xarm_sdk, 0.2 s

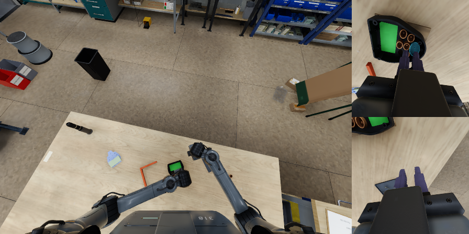R 280 -119 97, 0 0 -100, 96 29 0, 21. L 129 -15 74, -4 13 -99, -94 -34 0, 11. Base. Head 0 69. Camera 216 0 970, 36 0 -93, 0 -100 0
right.set_servo_cartesian([279.8, -119.2, 96.7, 179.8, 0.1, 107.0])
right.set_gripper_position(191)
left.set_servo_cartesian([129.1, -15.5, 74.2, -179.7, 7.7, -70.0])
left.set_gripper_position(98)
base.move(0.0, 0.0, 0.0)
head.move(0.0, 68.8)

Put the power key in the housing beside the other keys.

right.set_servo_cartesian([279.7, -119.6, 96.7, 179.8, 0.2, 107.0])
left.set_servo_cartesian([130.0, -17.2, 63.0, -181.6, 9.5, -68.4])
base.move(0.0, -0.2, 0.0)
